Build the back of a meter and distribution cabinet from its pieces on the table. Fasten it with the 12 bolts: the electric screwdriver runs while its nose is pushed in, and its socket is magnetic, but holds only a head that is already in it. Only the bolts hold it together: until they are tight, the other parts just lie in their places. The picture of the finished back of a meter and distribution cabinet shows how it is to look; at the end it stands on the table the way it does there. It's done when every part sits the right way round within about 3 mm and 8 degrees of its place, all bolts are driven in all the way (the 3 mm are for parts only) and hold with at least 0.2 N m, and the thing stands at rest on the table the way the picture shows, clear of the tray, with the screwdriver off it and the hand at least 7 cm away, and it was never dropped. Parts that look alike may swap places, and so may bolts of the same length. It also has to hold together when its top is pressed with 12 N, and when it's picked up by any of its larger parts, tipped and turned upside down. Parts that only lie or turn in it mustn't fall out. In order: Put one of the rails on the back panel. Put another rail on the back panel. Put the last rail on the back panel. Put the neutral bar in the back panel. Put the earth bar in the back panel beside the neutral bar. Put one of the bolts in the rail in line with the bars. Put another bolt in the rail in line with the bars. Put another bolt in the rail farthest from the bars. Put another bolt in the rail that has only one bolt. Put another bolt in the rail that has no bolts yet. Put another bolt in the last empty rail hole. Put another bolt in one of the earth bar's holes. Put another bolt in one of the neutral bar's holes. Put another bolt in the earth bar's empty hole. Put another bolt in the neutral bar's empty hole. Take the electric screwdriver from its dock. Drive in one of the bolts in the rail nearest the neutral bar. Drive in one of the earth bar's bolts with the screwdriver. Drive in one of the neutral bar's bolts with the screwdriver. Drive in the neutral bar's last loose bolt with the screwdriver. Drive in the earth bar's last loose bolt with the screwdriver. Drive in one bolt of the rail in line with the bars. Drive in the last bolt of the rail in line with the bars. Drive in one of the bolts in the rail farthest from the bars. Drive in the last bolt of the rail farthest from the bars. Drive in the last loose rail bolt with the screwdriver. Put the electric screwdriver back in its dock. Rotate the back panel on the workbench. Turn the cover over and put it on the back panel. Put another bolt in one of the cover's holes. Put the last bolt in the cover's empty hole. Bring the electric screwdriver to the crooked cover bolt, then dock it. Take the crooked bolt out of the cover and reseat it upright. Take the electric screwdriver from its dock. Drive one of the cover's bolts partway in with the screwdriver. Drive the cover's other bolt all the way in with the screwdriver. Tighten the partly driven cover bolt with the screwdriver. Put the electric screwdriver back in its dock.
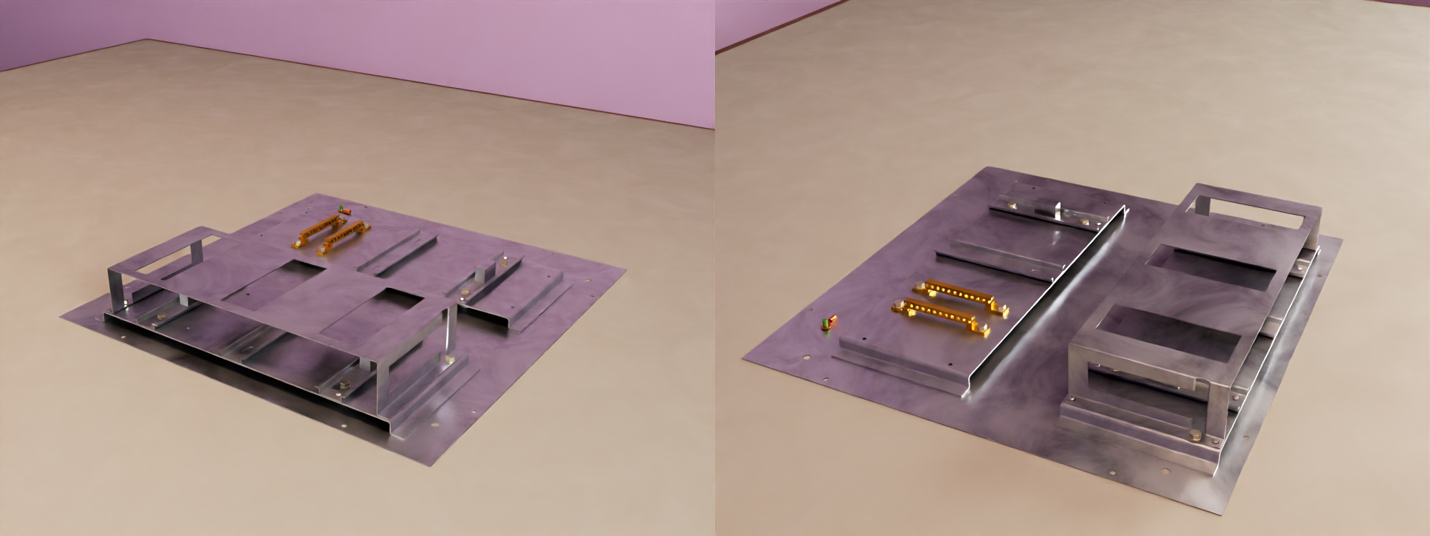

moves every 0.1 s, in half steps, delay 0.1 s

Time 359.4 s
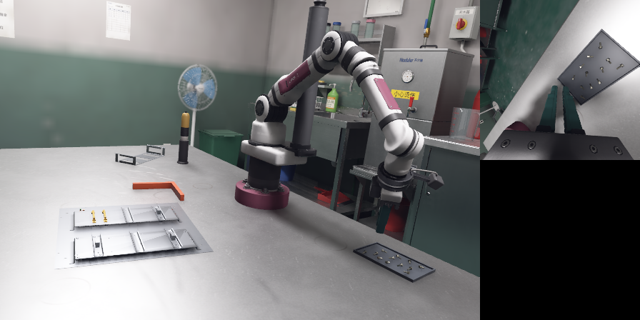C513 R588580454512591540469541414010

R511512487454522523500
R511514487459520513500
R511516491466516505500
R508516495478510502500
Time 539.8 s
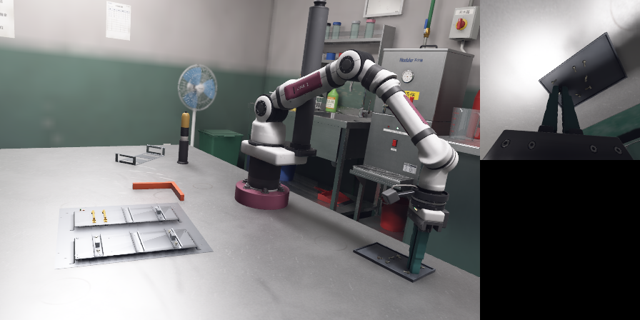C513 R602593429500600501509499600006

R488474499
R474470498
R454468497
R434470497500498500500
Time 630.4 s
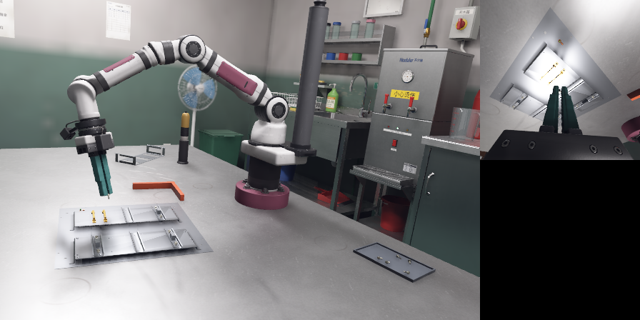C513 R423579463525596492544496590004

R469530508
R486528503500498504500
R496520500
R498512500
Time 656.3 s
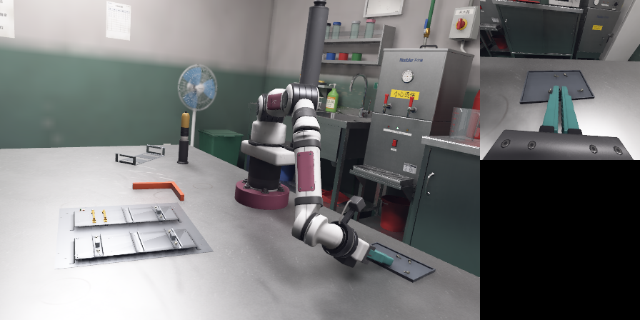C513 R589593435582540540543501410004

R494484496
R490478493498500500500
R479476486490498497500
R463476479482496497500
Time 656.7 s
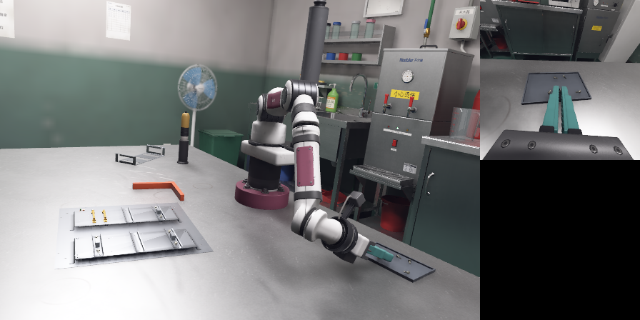C513 R588589434582540540543501410004

R444478468472494496500
R427482458462490497500
R417486454458488497500
R413490453456488497500
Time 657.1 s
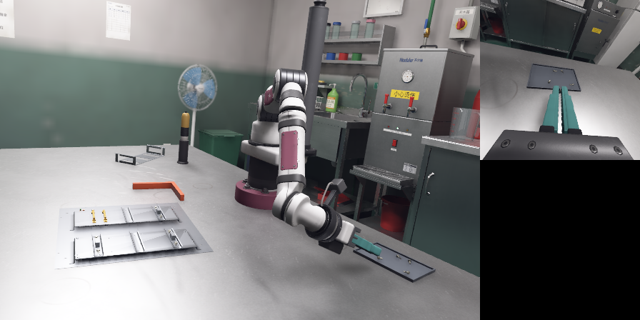C513 R576584427582545534547481414004

R409494457456488499500
R407496461456486501500
R402498467456484503500
R400500473458484503500
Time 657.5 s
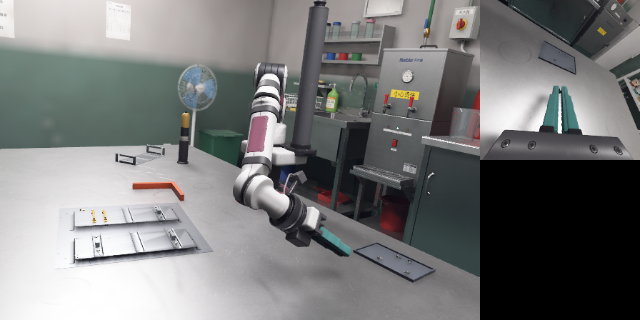C513 R557582417580554525553454429004

R397500480460484505500
R397500486459484507500
R397498488459482507500
R399496486461480509500
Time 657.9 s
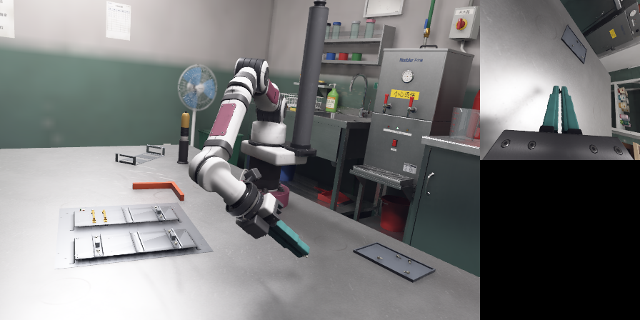C513 R535582412576562516562436454004

R396496492463480511500
R394498500463480511500
R395498508465478513500
R397498516467478516500
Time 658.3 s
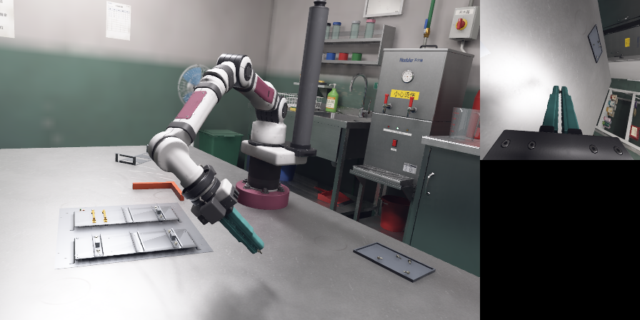C513 R512580410571570507570431483004

R398496521469478516500
R400498527471476516500
R399498531471474518500
R397496530473474518500
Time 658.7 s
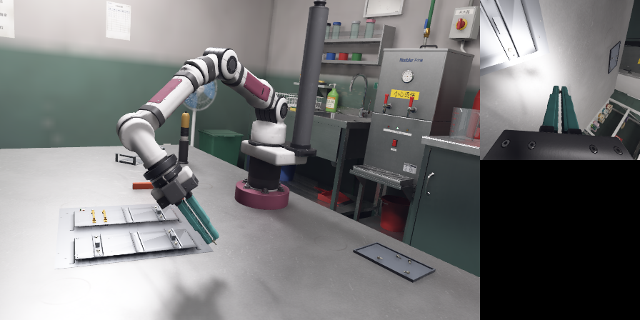C513 R490579415562578500578438511004

R399500537475474518500
R401506543477474518500
R404508547478474520500
R408506553480472523500
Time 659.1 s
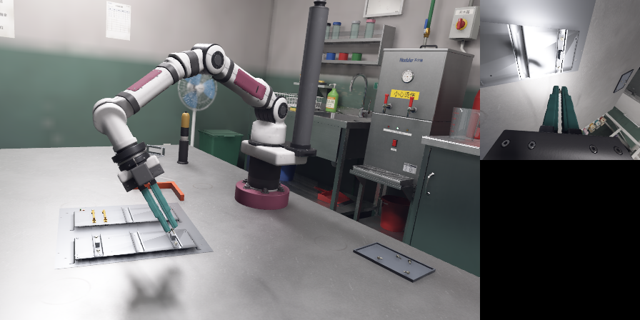C513 R469579423553585494580453538004

R408500557482472523500
R409498563484472521500
R413494568484470521500
R416494572486470521500
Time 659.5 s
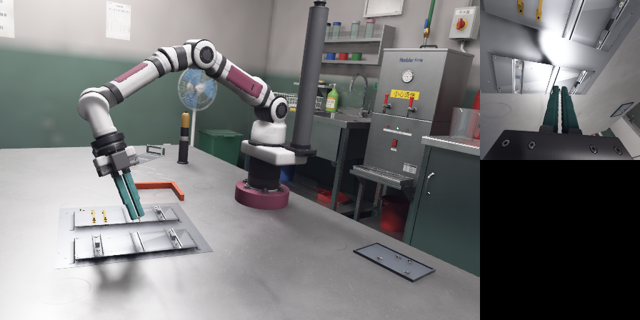C513 R449579435541591490576472559004

R422498576490470521500
R424500579492470521500
R428504581494470522500
R434508577497472520500
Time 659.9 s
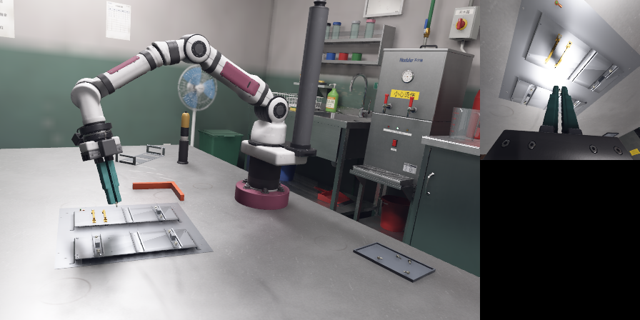C513 R432578452529595489563489577004

R449518562497478516500
R465526546499484512500
R482530527
R493530512
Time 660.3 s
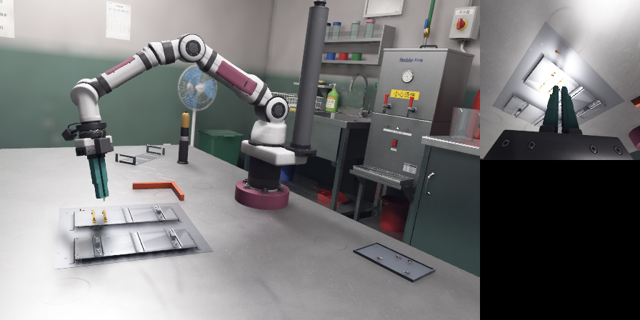C513 R421582466520597490550498586004

R500520504500500502500
R500510500
hold
hold
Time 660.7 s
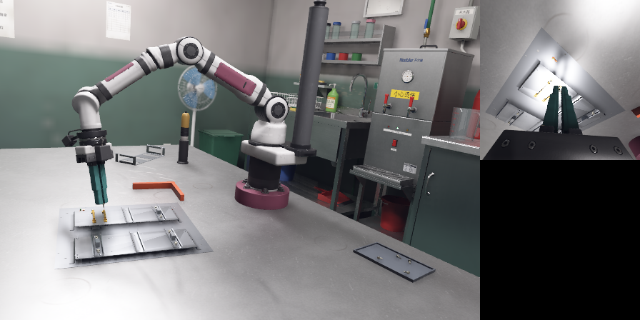C513 R420586468519598490550499587004

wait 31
R500502500
R502504500
R502506498502500502500
R502508498
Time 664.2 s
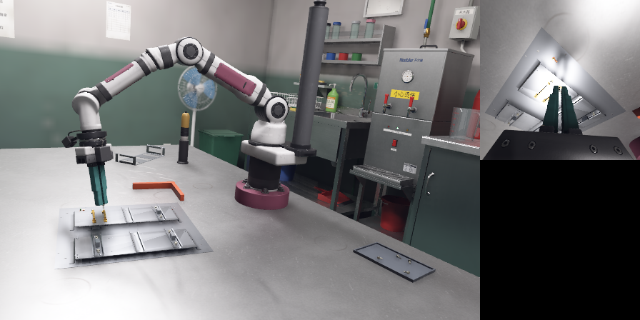C513 R421587468519598490550499587004

R502510500
R500508500
R500504500
R500502500
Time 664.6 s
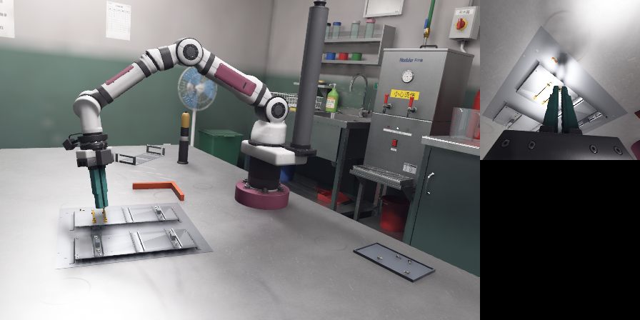C513 R421589467518598491550499587004

R500502500
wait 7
R500502500
hold
R500502500
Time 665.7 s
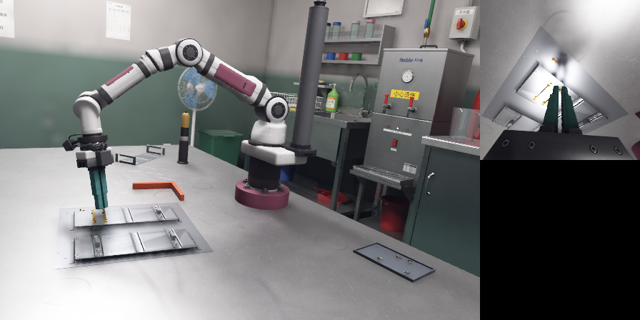C513 R421589467518598491550499587004

R500504500
R500504500
R500504500500508502500
R502502500500522502500
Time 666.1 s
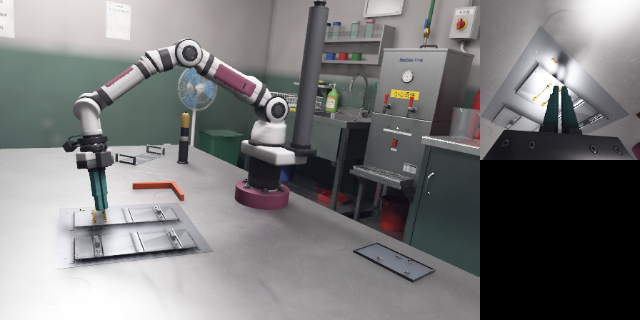C513 R421590467518598491550499587004

R502502502500532500500
R504502502500534498500
R504502502500534500500
R502502502500534500500
